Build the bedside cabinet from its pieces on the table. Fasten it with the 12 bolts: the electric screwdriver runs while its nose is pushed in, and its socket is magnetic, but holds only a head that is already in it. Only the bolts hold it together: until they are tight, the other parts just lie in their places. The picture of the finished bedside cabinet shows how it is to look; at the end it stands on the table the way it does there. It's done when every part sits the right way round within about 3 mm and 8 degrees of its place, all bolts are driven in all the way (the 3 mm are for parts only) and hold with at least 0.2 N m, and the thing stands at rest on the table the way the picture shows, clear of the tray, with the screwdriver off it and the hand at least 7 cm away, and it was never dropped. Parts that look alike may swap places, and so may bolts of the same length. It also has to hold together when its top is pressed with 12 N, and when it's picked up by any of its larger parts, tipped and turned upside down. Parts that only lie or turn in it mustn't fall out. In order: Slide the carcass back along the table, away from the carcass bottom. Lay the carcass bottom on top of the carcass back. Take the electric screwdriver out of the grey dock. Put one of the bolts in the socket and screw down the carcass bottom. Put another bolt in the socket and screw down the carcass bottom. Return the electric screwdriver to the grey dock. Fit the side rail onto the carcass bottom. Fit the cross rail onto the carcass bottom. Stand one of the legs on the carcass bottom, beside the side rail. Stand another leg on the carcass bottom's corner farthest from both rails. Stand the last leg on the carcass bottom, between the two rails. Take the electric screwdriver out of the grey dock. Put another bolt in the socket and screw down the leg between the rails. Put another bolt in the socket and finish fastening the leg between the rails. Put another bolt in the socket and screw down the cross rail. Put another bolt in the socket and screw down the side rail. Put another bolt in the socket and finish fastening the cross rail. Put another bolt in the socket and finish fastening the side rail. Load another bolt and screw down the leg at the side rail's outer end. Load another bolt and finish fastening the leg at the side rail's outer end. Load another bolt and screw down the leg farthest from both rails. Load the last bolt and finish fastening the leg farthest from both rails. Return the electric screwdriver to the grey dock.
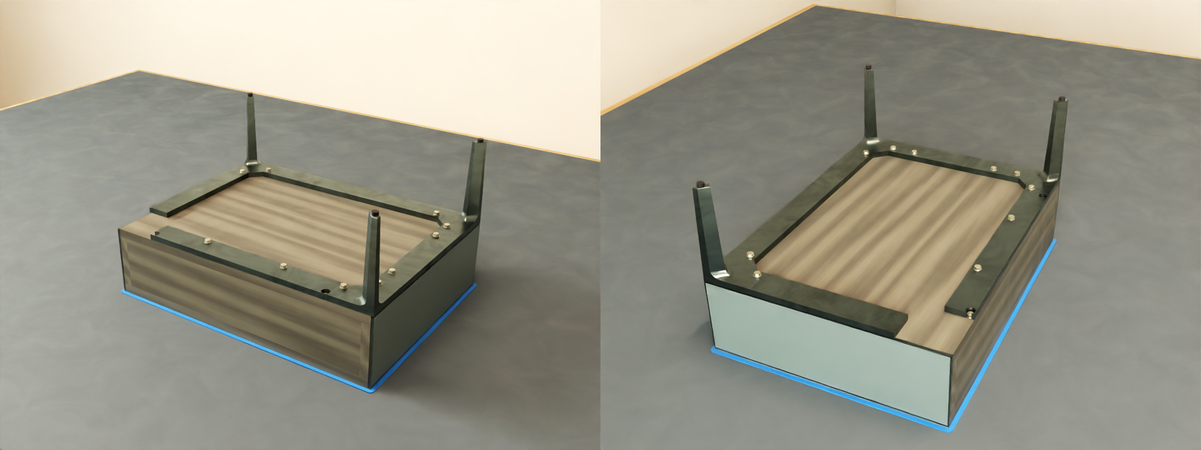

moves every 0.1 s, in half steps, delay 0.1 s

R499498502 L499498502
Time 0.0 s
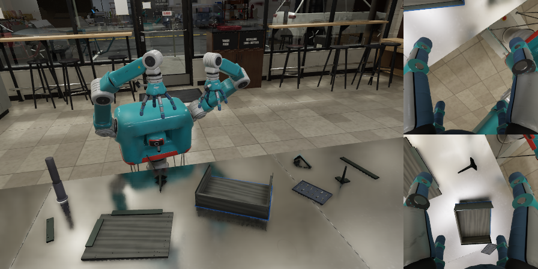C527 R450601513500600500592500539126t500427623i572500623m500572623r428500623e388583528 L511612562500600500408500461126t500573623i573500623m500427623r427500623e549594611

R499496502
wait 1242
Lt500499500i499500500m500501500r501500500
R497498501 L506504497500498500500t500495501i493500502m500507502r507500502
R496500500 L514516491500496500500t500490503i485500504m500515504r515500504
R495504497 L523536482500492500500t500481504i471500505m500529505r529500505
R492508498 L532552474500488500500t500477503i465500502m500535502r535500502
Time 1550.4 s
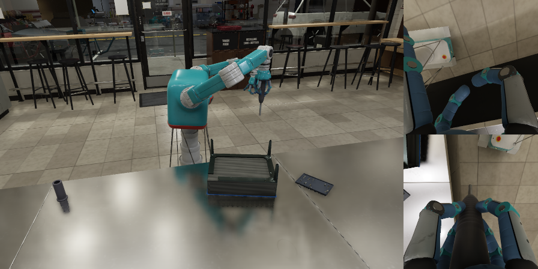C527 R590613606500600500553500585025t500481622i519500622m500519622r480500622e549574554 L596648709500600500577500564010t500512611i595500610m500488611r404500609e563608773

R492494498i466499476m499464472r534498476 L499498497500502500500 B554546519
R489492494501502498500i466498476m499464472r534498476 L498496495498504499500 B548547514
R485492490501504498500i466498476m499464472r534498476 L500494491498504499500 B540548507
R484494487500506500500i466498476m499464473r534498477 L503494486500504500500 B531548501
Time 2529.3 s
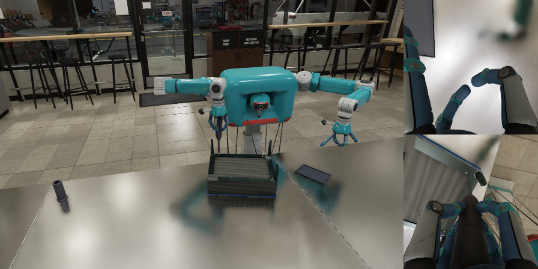C527 R516638542501600502539498592025t500481622i518500622m500519622r481500622e449591570 L669665542500600500485500599007t500510611i592500612m500490611r403500608e717611597

R502486501i466501475m503465475r534501475
Ri466501475m503465475r534501475
Ri466501475m503465475r534501475
R499492502i466501475m503465475r534501475
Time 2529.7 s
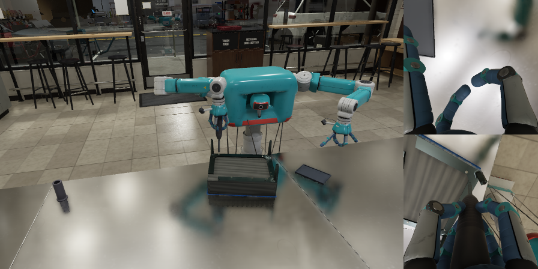C527 R517637542501600502539498592025t500481622i518500622m500519622r481500622e449590570 L669665542500600500485500599007t500510611i592500612m500490611r403500608e717611597

Ri466501475m503465475r534501475
Ri466501475m503465475r534501475
Ri466501475m503465475r534501475
Ri466501475m503465475r534501475
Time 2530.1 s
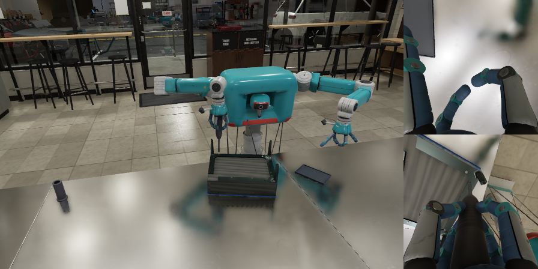C527 R516637542501600502539498592025t500481622i518500622m500519622r481500622e449590570 L669665542500600500485500599007t500510611i592500612m500490611r403500608e717611597

Ri466501475m503465475r534501475
Ri466501475m503465475r534501475
Ri466501475m503465475r534501475
Ri466501475m503465475r534501475
Ri466501475m503465475r534501475
Ri466501475m503465475r534501475
Ri466501475m503465475r534501475
Ri466501475m503465475r534501475
Ri466501475m503465475r534501475
Ri466501475m503465475r534501475
Ri466501475m503465475r534501475
Ri466501475m503465475r534501475
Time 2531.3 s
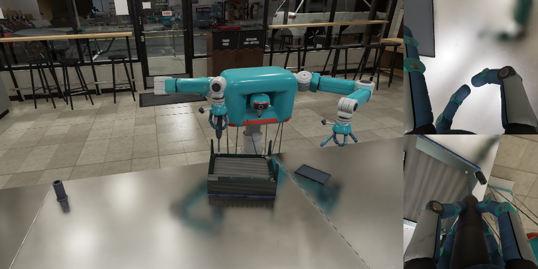C527 R516637542501600502539498592025t500481622i518500622m500519622r481500622e449590570 L669665542500600500485500599007t500510611i592500612m500490611r403500608e717611597

Ri466501475m503465475r534501475
Ri466501475m503465475r534501475
Ri466501475m503465475r534501475
Ri466501475m503465475r534501475
Ri466501475m503465475r534501475
R499496502i466501475m503465475r534501475
R499500502i466501475m503465475r534501475
R497500501i466501475m503465475r534501475
R497498501i466501475m503465475r534501475
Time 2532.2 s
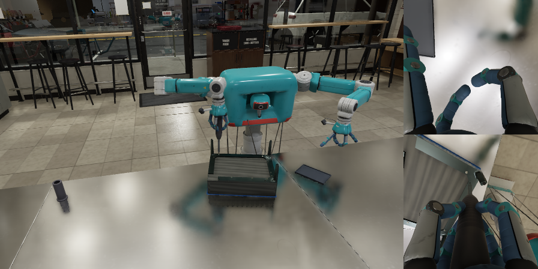C527 R516638542501600502539498592025t500481622i518500622m500519622r481500622e449590570 L669666542500600500485500599007t500510611i592500612m500490611r403500608e717611597

R499498502i466501475m503465475r534501475
R499498502i466501475m503465475r534501475
R499498502i466501475m503465475r534501475
R499498502i466501475m503465475r534501475
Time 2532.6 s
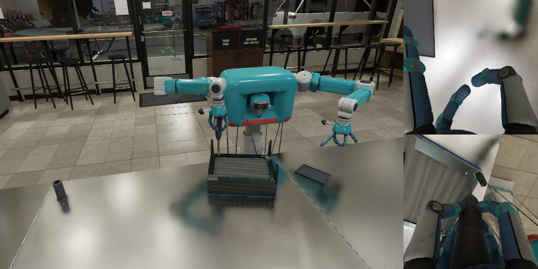C527 R516639542501600502539498592025t500481622i518500622m500519622r481500622e449591570 L669665542500600500485500599007t500510611i592500612m500490611r403500608e717611597

R499500502i466501475m503465475r534501475
R499500502i466501475m503465475r534501475
R500502500i466501475m503465475r534501475
R500502500i466501475m503465475r534501475
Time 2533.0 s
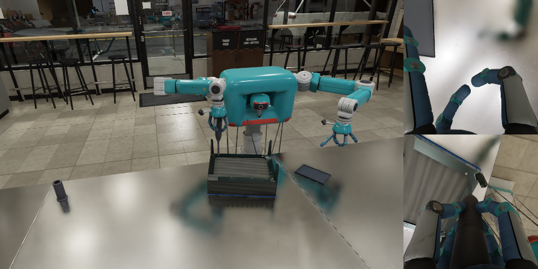C527 R516640542501600502539498592025t500481622i518500622m500519622r481500622e449591570 L669665542500600500485500599007t500510611i592500612m500490611r403500608e717611597

R499502502i466501475m503465475r534501475
R499500502i466501475m503465475r534501475
R499500502i466501475m503465475r534501475
Ri466501475m503465475r534501475
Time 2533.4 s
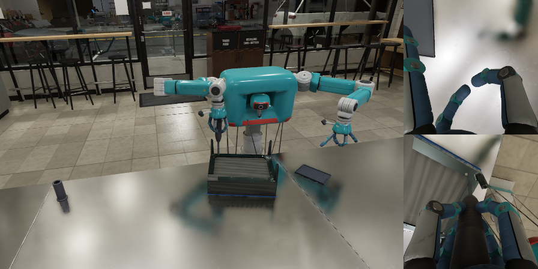C527 R516641542501600502539498592025t500481622i518500622m500519622r481500622e449592571 L669666542500600500485500599007t500510611i592500612m500490611r403500608e717611597

R499496502i466501475m503465475r534501475
Ri466501475m503465475r534501475
Ri466501475m503465475r534501475
Ri466501475m503465475r534501475
Ri466501475m503465475r534501475
Ri466501475m503465475r534501475
Ri466501475m503465475r534501475
Ri466501475m503465475r534501475
Ri466501475m503465475r534501475
Ri466501475m503465475r534501475
R500498500i466501475m503465475r534501475
R500502500i466501475m503465475r534501475
R499506502i466501475m503465475r534501475
R499506502i466501475m503465475r534501475
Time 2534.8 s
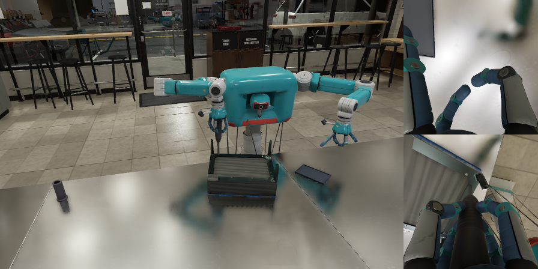C527 R516641542501600502539498592025t500481622i518500622m500519622r481500622e449592571 L669665542500600500485500599007t500510611i592500612m500490611r403500608e717611597

R499504502i466501475m503465475r534501475
Ri466501475m503465475r534501475
Ri466501475m503465475r534501475
Ri466501475m503465475r534501475
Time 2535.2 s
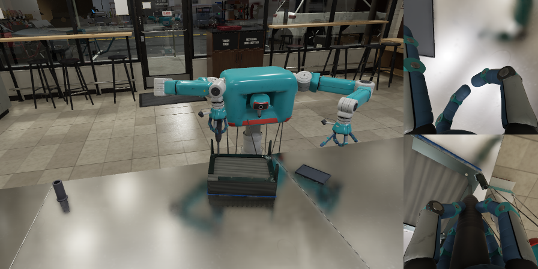C527 R516642542501600502539498592025t500481622i518500622m500519622r481500622e449592571 L669665542500600500485500599007t500510611i592500612m500490611r403500608e717611597

Ri466501475m503465475r534501475
R499504502i466501475m503465475r534501475e500516496
R499506502i466501475m503465475r534501475
R499508502i466501475m503465475r534501475
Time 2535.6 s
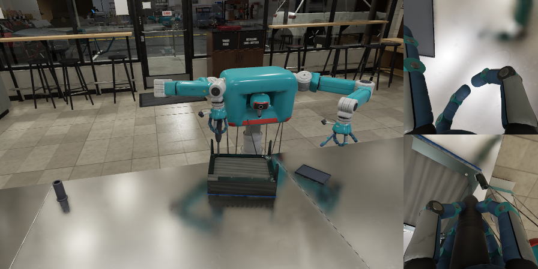C527 R516642542501600502539498592025t500481622i518500622m500519622r481500622e449593570 L669665542500600500485500599007t500510611i592500612m500490611r403500608e717611597

Ri466501475m503465475r534501475
R499506502i466501475m503465475r534501475
R499508502i466501475m503465475r534501475
Ri466501475m503465475r534501475
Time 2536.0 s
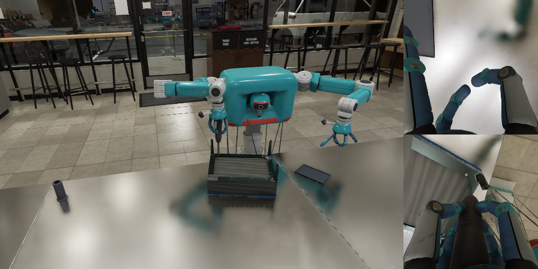C527 R516642542501600502539498592025t500481622i518500622m500519622r481500622e448594570 L669666543500600500485500599007t500510611i592500612m500490611r403500608e717611597

R499508502i466501475m503465475r534501475
Ri466501475m503465475r534501475
R499508502i466501475m503465475r534501475
Ri466501475m503465475r534501475
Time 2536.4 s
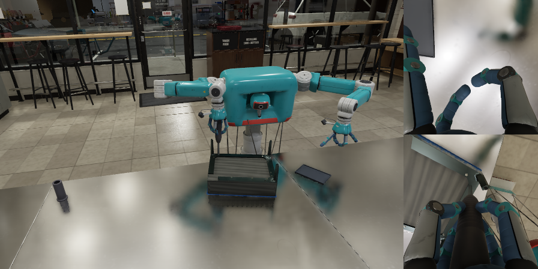C527 R516643542501600502539498592025t500481622i518500622m500519622r481500622e448594570 L669665543500600500485500599007t500510611i592500612m500490611r403500608e717611597

R499510502i466501475m503465475r534501475
Ri466501475m503465475r534501475
Ri466501475m503465475r534501475
Ri466501475m503465475r534501475
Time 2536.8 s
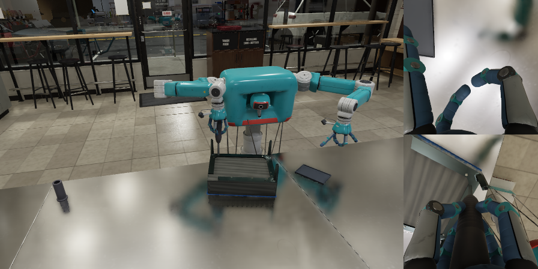C527 R516643542501600502539498592025t500481622i518500622m500520622r481500622e448594570 L669665543500600500485500599007t500510611i592500612m500490611r403500608e717611597

Ri466501475m503465475r534501475
Ri466501475m503465475r534501475
Ri466501475m503465475r534501475
Ri466501475m503465475r534501475
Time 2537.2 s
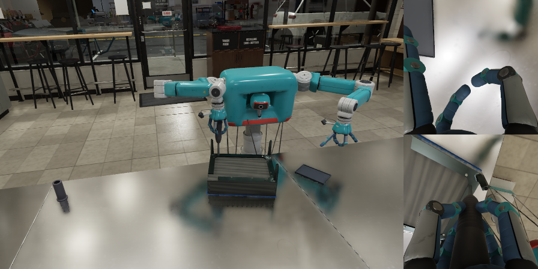C527 R516643542501600502539498592025t500481622i518500622m500520622r481500622e448594570 L669665543500600500485500599007t500510611i592500612m500490611r403500608e717611597

R499510502i466501475m503465475r534501475
Ri466501475m503465475r534501475
Ri466501475m503465475r534501475
Ri466501475m503465475r534501475
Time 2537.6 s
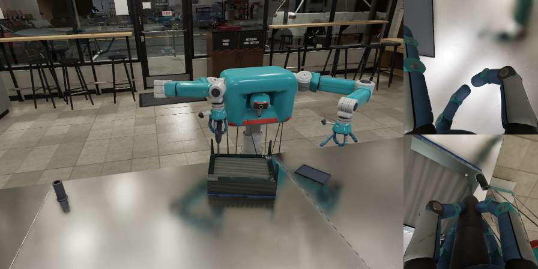C527 R516643542501600502539498592025t500481622i518500622m500520622r481500622e448594570 L669665543500600500485500599007t500510611i592500612m500490611r403500608e717611597

Ri466501475m503465475r534501475
Ri466501475m503465475r534501475
R499510502i466501475m503465475r534501475
Ri466501475m503465475r534501475
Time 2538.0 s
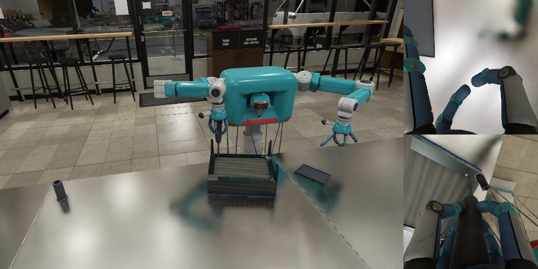C527 R516643542501600502539498592025t500481622i518500622m500520622r481500622e448594570 L669665543500600500485500599007t500510611i592500612m500490611r403500608e717611597

Ri466501475m503465475r534501475
Ri466501475m503465475r534501475
Ri466501475m503465475r534501475
Ri466501475m503465475r534501475
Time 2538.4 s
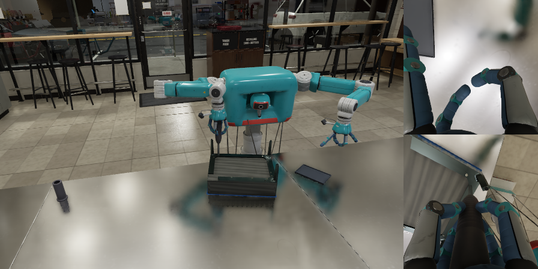C527 R516643542501600502539498592025t500481622i518500622m500520622r481500622e448594570 L669665543500600500485500599007t500510611i592500612m500490611r403500608e717611597

R499510502i466501475m503465475r534501475
Ri466501475m503465475r534501475
Rt501525484i466501475m503465475r534501475
Ri466501475m503465475r534501475
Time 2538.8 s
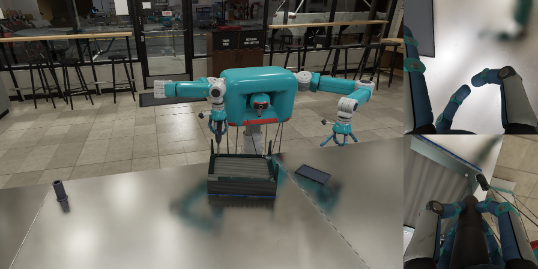C527 R516643542501600502539498592025t500481622i518500622m500520622r481500622e448594570 L669665543500600500485500599007t500510611i592500612m500490611r403500608e717611597

Rt501525484i466501475m503465475r534501475
R499510502t501525484i466501475m503465475r534501475
Rt501525484i466501474m503465474r534501475
Ri466501475m503465475r534501475
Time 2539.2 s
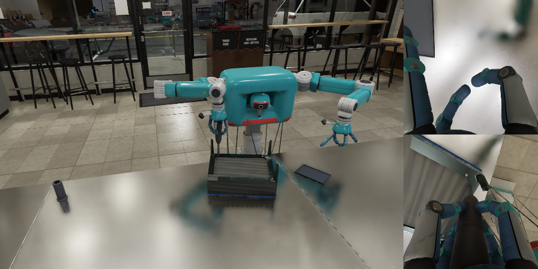C527 R516644542501600501539498592025t500481622i518500622m500520622r481500622e448594570 L669665543499600500485500599007t500510611i592500612m500490611r403500608e717611597

R499510502500502500500i466501475m503465475r534501475
Ri466501475m503465475r534501475
Ri466501475m503465475r534501475
Ri466501475m503465475r534501475
Ri466501475m503465475r534501475
Ri466501475m503465475r534501475
Ri466501475m503465475r534501475
Ri466501475m503465475r534501475
Ri466501475m503465475r534501475
Ri466501475m503465475r534501475
Ri466501475m503465475r534501475
Ri466501475m503465475r534501475
Ri466501475m503465475r534501475
Ri466501475m503465475r534501475
Ri466501475m503465475r534501475
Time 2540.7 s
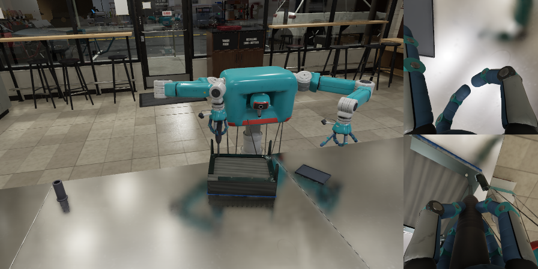C527 R516644542501600501540498592025t500481622i518500622m500520622r481500622e448594570 L669665543499600500485500599007t500510611i592500612m500490611r403500608e717611597

Ri466501475m503465475r534501475
Ri466501475m503465475r534501475
Ri466501475m503465475r534501475
Ri466501475m503465475r534501475
Ri466501475m503465475r534501475
Ri466501475m503465475r534501475
Ri466501475m503465475r534501476
Ri466501475m503465475r534501476
R499502502i466501475m503465475r534501476
R497492501i466501475m503465475r534501475
R499470502i466501475m503465474r534501475
R500448504i466501475m503465474r534501475
R501422503i466501474m503465474r534501475
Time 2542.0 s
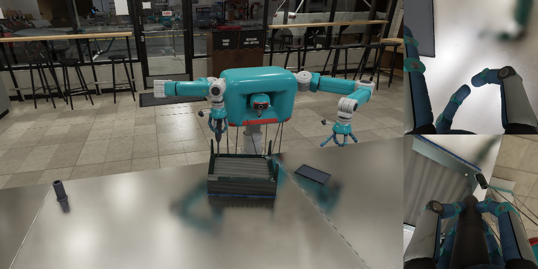C527 R516640542501600502540498592025t500481622i518500622m500519622r481500622e449594570 L669666542500600500485500599007t500510611i592500612m500490611r403500608e717611597

R500410500i466501474m503465474r534501475
R499414502i466501474m503465474r534501475
R500426504i466501475m503465474r534501475
R501444503i466501475m503465474r534501475
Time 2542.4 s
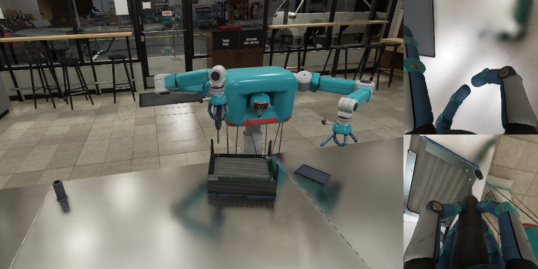C527 R516621542501600502540498592025t500481622i518500622m500519622r481500622e451587569 L669665542500600500485500599007t500510611i592500612m500490611r403500608e717611597

R502462501i466501475m503465474r534501475
R499480502i466501475m503465474r534501475
Ri466501475m503465474r534501475
Ri466501475m503465474r534501475
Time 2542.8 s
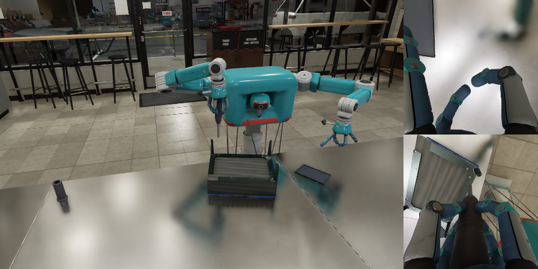C527 R516616542501600501540498592025t500481622i518500622m500519622r481500622e452586569 L669665542500600500485500599007t500510611i592500612m500490611r403500608e717611597

Ri466501475m503465474r534501475
Ri466501475m503465474r534501475
Ri466501475m503465474r534501475
Ri466501475m503465474r534501475
Ri466501475m503465474r534501475
Ri466501475m503465474r534501475
Ri466501475m503465474r534501475
Ri466501475m503465474r534501475
Ri466501475m503465474r534501475
Ri466501475m503465474r534501475
Ri466501475m503465474r534501475
Ri466501475m503465474r534501475
Ri466501475m503465474r534501475
Ri466501475m503465474r534501475
Ri466501475m503465474r534501475
Ri466501475m503465474r534501475
Ri466501475m503465474r534501475
Ri466501475m503465474r534501475
Ri466501475m503465474r534501475
Ri466501475m503465474r534501475
Ri466501475m503465474r534501475
Ri466501475m503465474r534501475
Ri466501475m503465474r534501475
Ri466501475m503465474r534501475
Ri466501475m503465474r534501475
Ri466501475m503465474r534501475
Ri466501475m503465474r534501475
Ri466501475m503465474r534501475
Ri466501475m503465474r534501475
Ri466501475m503465474r534501475
Ri466501475m503465474r534501475
Ri466501475m503465474r534501475
Ri466501475m503465474r534501475
Ri466501475m503465474r534501475
Ri466501475m503465474r534501475
Ri466501475m503465474r534501475
Ri466501475m503465474r534501475
Ri466501475m503465474r534501475
Ri466501475m503465474r534501475
Ri466501475m503465474r534501475
Ri466501475m503465474r534501475
Ri466501475m503465474r534501475
Ri466501475m503465474r534501475
Ri466501475m503465474r534501475
Ri466501475m503465474r534501475
Ri466501475m503465474r534501475
Ri466501475m503465474r534501475
Ri466501475m503465474r534501475
Ri466501475m503465474r534501475
Ri466501475m503465474r534501475
Ri466501475m503465474r534501475
Ri466501475m503465474r534501475
Ri466501475m503465474r534501475
Ri466501475m503465474r534501475
Ri466501475m503465474r534501475
Ri466501475m503465474r534501475
Ri466501475m503465474r534501475
Ri466501475m503465474r534501475
Ri466501475m503465474r534501475
Ri466501475m503465474r534501475
Ri466501475m503465474r534501475
Ri466501475m503465474r534501475
Ri466501475m503465474r534501475
Ri466501475m503465474r534501475
Ri466501475m503465474r534501475
Ri466501475m503465474r534501475
Ri466501475m503465474r534501475
Ri466501475m503465474r534501475
Ri466501475m503465474r534501475
Ri466501475m503465474r534501475
Ri466501475m503465474r534501475
Ri466501475m503465474r534501475
Ri466501475m503465474r534501475
Ri466501475m503465474r534501475
Ri466501475m503465474r534501475
Ri466501475m503465474r534501475
Ri466501475m503465474r534501475
Ri466501475m503465474r534501475
Ri466501475m503465474r534501475
Ri466501475m503465474r534501475
Ri466501475m503465474r534501475
Ri466501475m503465474r534501475
Ri466501475m503465474r534501475
Ri466501475m503465474r534501475
Ri466501475m503465474r534501475
Ri466501475m503465474r534501475
Ri466501475m503465474r534501475
Ri466501475m503465474r534501475
Ri466501475m503465474r534501475
Ri466501475m503465474r534501475
Ri466501475m503465474r534501475
Ri466501475m503465474r534501475
Ri466501475m503465474r534501475
Ri466501475m503465474r534501475
Ri466501475m503465474r534501475
Ri466501475m503465474r534501475 B499500502
R504494500500498500500i466501475m503465474r534501475 L504498505 B498500506
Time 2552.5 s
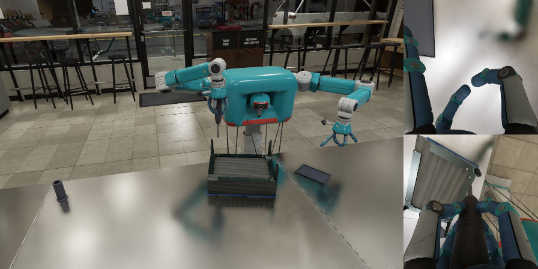C527 R516616542501600502540498592025t500481622i518500622m500519622r481500622e452586569 L669666542500600500485500599007t500510611i592500612m500490611r403500608e717611597

R511494497i466501475m503465474r534501475e508496493 L510496512500498500500 B496500513
R517494493500496500500i466501475m503465474r534501475 L516496517500494500500 B494500521
R520492492500494500500i466501475m503465474r534501475 L519496524500494500500 B491501528
R523494491500494500500i466501475m503465474r534501475 L520496522500494500500 B489501533
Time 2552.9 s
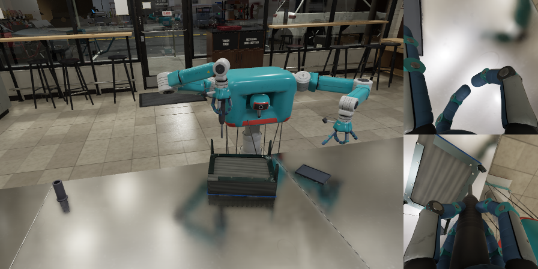C527 R523616540501600502532498595025t500481622i518500622m500519622r481500622e457585562 L676665553500600500477500597007t500510611i592500612m500490611r403500608e719610611

R522496493500494500500i466501475m503465474r534501475 L519498524500494500500 B488502540
R524496492498494499500i466501475m503465474r534501475 L520498522500494500500 B486503546
R526496493498494499500i466501475m503465474r534501474 L522496523500494500500 B483504554
R528494494500494500500i466501475m502465474r534501474 L521496529500494500500 B482505563
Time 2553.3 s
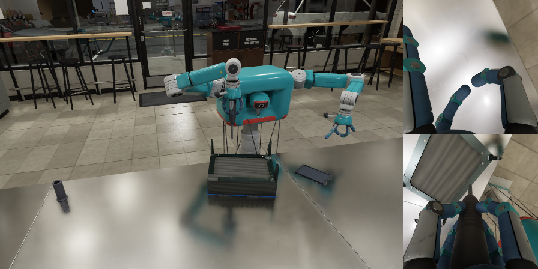C527 R536616539501600502518498598025t500481622i518500622m500519622r481500622e468586552 L685666574500600500462500593007t500510611i592500612m500490611r403500608e720608637

R533494497500492500500i466501475m502465474r534501475 L522496536498492499500 B480506574
R539496495500492500500i466501475m502465474r534501475 L524498535500492500500 B479507582
R538494497500492500500i466501475m502465474r534501475 L524496537500492500500 B478508591
R534494500498492499500i466501475m502465474r534501474 L519496537500492500500 B477509597
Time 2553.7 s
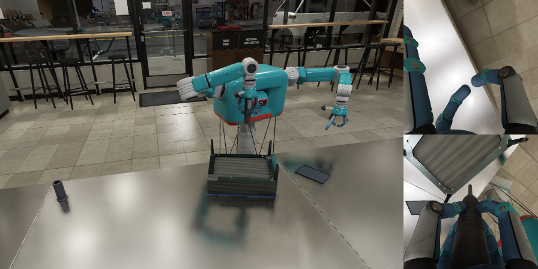C527 R554616541500600502499498600025t500481622i518500622m500519622r481500622e482586543 L694666604500600500446500584007t500510611i592500612m500490611r403500608e717606667

R530496502498494499500i466501475m502465474r534501474 L516498535500494500500 B476511602
R524494506500494500500i466501475m502465474r534501474 L511496531500494500500e493476530 B475512604
R520494506i466501475m502465474r534501475e522492498 L510496523 B475514607
R517496507500498500500i466501475m502465474r534501475 L507496517500498500500 B476516610
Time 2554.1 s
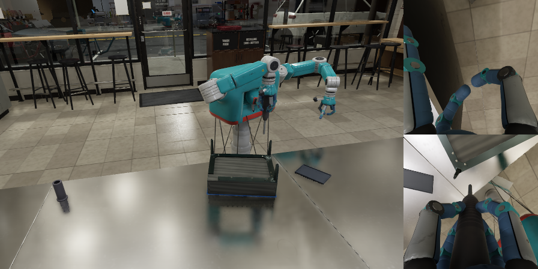C527 R580616552499600502469498595025t500481622i518500622m500519622r481500622e514586532 L695665653500600500423500564007t500510611i592500612m500490611r403500608e695600725

R516494508498498499500i466501475m502465474r534501474 L506498519500498500500 B476517611
R511498508500498500500i466501475m502465474r534501474 L505500516500498500500 B475519612
R507494508i466501475m502465474r534501474 L502496513 B474520614
R505494507i466501475m502465474r534501474 L502496510 B474523612
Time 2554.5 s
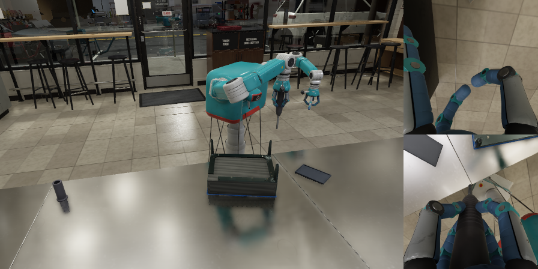C527 R599616567499600502445498584025t500481622i518500622m500519622r481500622e541586530 L683666696500600500409500541007t500510611i592500612m500490611r403500608e663598764

R504496509i466501475m502465474r534501474 L503496508 B475525611
R503496508i466501475m502465474r534501474 L504496505 B475526611
R501496507i466501475m502465474r534501474 L503496506 B474528610
R497494505i466501475m502465474r534501474 L502496505 B474530607
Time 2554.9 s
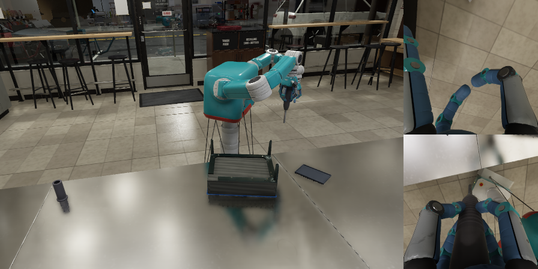C527 R613616586499600502427498568025t500481622i518500622m500519622r481500622e566586536 L663666731500600500402500518007t500510611i592500612m500490611r403500608e625597791

R495494504i466501475m502465474r534501474 L504498502 B476532604
R496496503500502500500i466501475m502465474r534501474 L507498499500502500500 B476534603
R497496501i466501475m502465474r534501474 L507498499 B477535601
R493496501500502500500i466501475m502465474r534501474 L505496498500502500500 B478537596
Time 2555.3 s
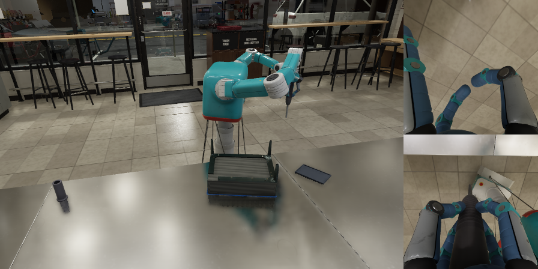C527 R620616605498600501414498551025t500481622i518500622m500519622r481500622e586586544 L639666757500600499400500497007t500510611i592500612m500490611r403500608e589597807

R491496495500504500500i466501475m502465474r534501474 L510496494500504500500 B478540590
R491496495500504500500i466501475m502465474r534501474 L513498493500504500500 B479541586
R489494494501504498500i466501475m502465474r534501474 L511496492500504500500 B481543581
R490494493500504500500i466501475m502465474r534501474 L513496493500504500500 B482545576
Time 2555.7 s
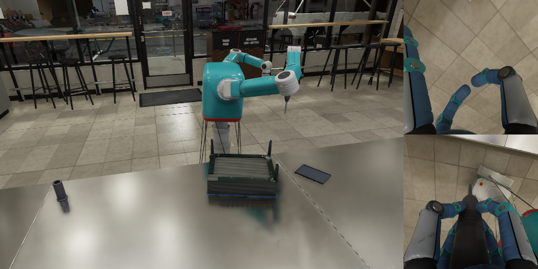C527 R621616617498600501408498539025t500481622i518500622m500519622r481500622e597585551 L621665770500600499401500484007t500510611i592500612m500490611r403500608e566599811

R491496491500504500500i466501475m502465474r534501474 L514498491500504500500 B483546571
R489496490500504500500i466501475m502465474r534501474 L514498491500506500500 B485548565
R489496490500506500500i466501475m502465474r534501474 L516496490500506500500 B487549559
R489494487500506500500i466501475m502465474r534501474 L519496490500504500500 B488551553
